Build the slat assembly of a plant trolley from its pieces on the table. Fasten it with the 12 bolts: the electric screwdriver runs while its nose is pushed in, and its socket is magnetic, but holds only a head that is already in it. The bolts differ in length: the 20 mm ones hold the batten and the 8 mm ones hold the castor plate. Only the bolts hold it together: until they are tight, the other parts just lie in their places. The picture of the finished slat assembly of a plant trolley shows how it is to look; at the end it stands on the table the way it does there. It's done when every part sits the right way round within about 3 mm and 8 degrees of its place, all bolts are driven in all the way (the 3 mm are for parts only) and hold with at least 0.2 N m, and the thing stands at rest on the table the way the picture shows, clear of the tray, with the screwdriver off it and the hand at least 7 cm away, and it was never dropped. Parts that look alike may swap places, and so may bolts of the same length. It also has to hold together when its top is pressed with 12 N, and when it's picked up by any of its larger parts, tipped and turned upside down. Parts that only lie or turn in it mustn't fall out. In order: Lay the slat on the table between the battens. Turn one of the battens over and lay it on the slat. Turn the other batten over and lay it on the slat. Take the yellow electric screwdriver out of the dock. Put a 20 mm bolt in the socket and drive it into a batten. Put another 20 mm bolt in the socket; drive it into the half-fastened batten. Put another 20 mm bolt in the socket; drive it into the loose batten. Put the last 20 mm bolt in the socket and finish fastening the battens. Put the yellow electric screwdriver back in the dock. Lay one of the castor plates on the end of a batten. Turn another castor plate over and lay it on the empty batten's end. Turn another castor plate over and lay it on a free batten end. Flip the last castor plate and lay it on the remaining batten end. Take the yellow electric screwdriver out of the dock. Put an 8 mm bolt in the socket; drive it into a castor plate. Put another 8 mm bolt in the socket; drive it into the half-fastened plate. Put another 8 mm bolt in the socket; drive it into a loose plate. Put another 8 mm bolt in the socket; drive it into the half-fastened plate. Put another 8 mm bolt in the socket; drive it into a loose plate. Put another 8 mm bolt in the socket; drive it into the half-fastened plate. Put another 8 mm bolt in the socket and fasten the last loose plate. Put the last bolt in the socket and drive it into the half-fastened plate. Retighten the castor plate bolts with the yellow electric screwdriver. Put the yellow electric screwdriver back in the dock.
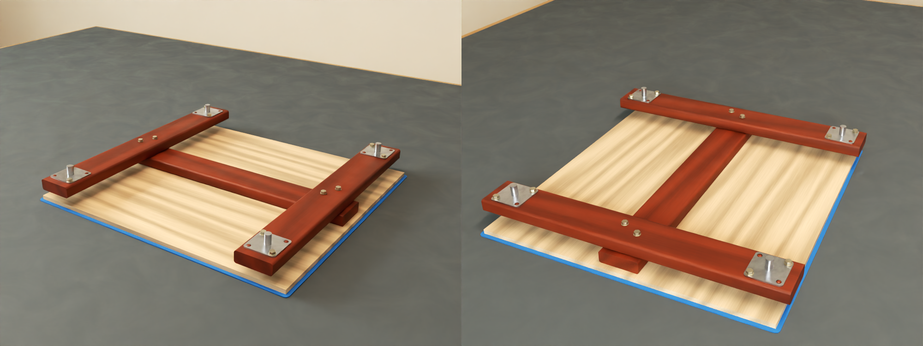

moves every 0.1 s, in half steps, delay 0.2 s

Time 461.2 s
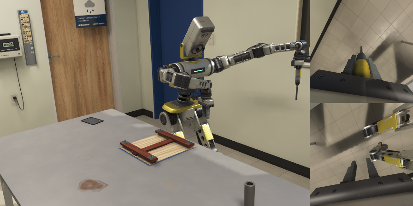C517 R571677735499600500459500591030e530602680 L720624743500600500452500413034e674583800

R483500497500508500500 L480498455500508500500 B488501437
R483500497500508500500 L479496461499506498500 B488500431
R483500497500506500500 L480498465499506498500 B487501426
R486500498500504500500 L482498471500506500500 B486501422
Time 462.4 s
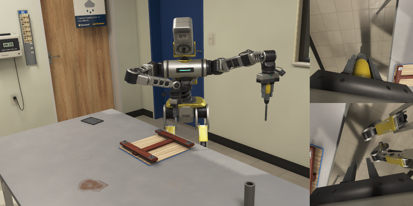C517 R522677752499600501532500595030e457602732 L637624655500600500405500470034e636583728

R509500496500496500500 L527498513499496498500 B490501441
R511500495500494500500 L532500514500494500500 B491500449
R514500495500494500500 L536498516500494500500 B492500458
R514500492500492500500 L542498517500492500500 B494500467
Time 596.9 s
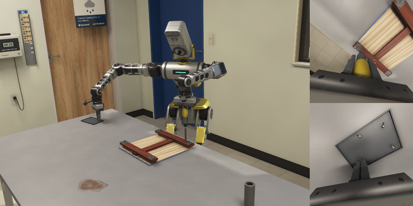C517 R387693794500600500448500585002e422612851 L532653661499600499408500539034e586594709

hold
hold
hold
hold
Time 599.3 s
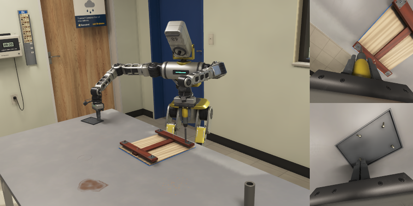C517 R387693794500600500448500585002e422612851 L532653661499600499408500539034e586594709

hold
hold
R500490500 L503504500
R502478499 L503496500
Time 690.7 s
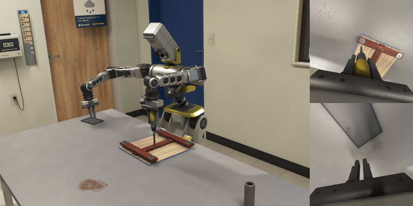C517 R381681771515598485592492538011e410616840 L489643624500600500429500570034e550591663

R456522545519570513500
R473526527511544509500e498498497
R488526511 Le500496503
R496514501501504502500
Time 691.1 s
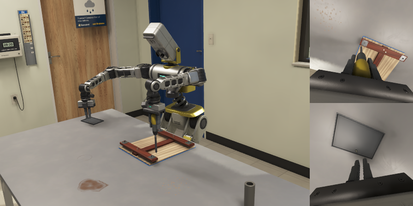C517 R372683781503600497599496487011e410616841 L490647622500600499429500570034e550592663

R501506502
hold
R500500500
hold
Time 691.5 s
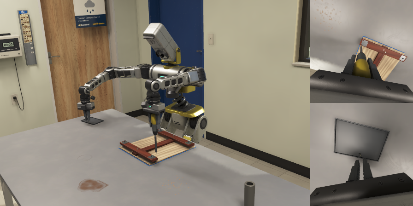C517 R369688783500600500596500473011e410616840 L490646622500600499429500570034e549592663

hold
hold
hold
hold
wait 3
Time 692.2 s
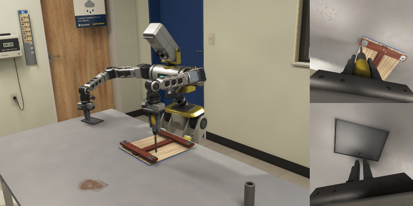C517 R369688783500600500596500474011e410616840 L490646622500600499429500570034e549592663

hold
hold
hold
hold
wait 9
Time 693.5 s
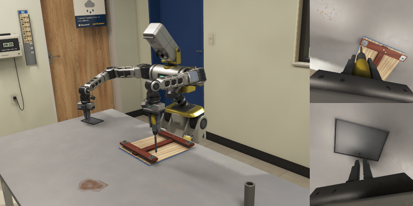C517 R369688783500600500596500474011e410616840 L490646622500600499429500570034e549592663

hold
hold
hold
hold
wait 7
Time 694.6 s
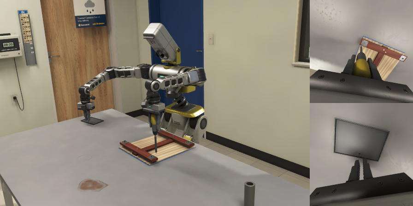C517 R369688783500600500596500474011e410616840 L490646622500600499429500570034e549592663

hold
L495502496
L490506490
L490510490
L495512494
L499510498
L502508499
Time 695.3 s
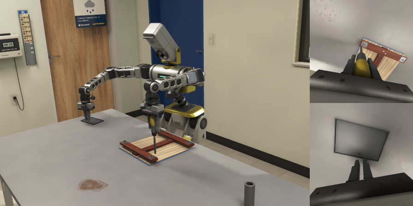C517 R369688783500600500596500474011e410616840 L488648620500600499429500570034e547593663

L500506500
L500506500
L500506500
L500510500
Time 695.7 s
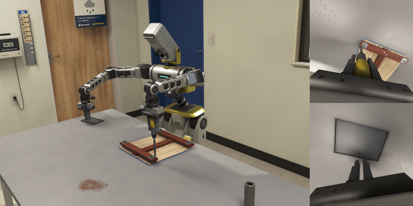C517 R369688783500600500596500474011e410616840 L488650620500600499429500570034e546594663

L500512500
L500514500
hold
hold
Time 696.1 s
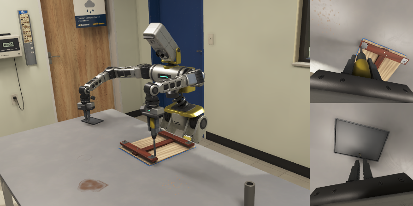C517 R369688783500600500596500474011e410616840 L488651620500600499429501570034e546595663

L500506497
hold
hold
L502506499
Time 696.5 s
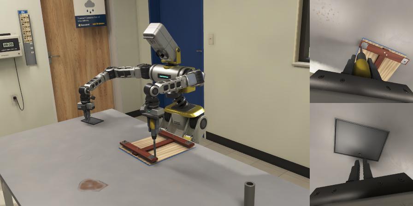C517 R369688783500600500596500474011e410616840 L488652620500600499429500570034e546595663

L500506500
hold
L499504498
hold
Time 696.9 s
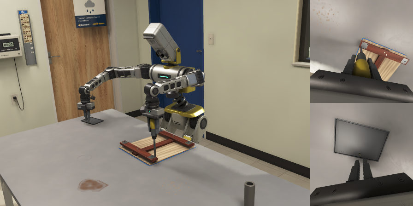C517 R369688783500600500596500474011e410616840 L488652620500600499429500570034e547595663

L500504497
hold
hold
hold
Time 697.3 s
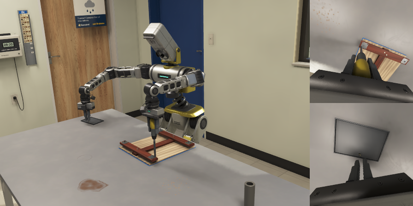C517 R369688783500600500596500474011e410616840 L488652620500600499429500570034e546595663

hold
hold
hold
hold
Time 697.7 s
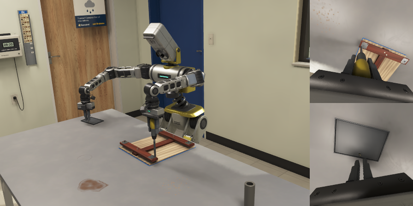C517 R369688783500600500596500474011e410616840 L488652620500600500429500570034e546595663

hold
hold
hold
hold
